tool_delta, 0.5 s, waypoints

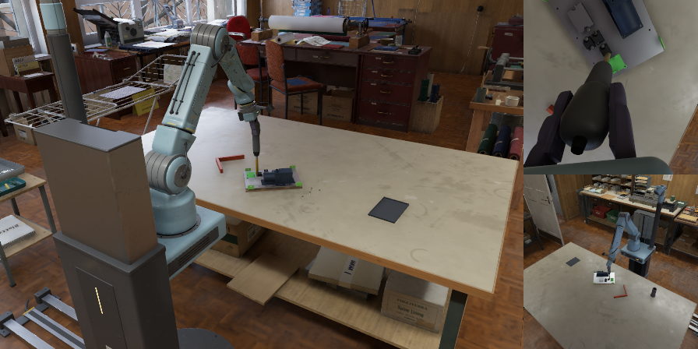R -37 570 1533, 25 97 -7, -23 -1 -97, 34. Base. Camera 1543, -1 44 90, 100 2 0

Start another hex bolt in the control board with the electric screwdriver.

R511501458500500500485
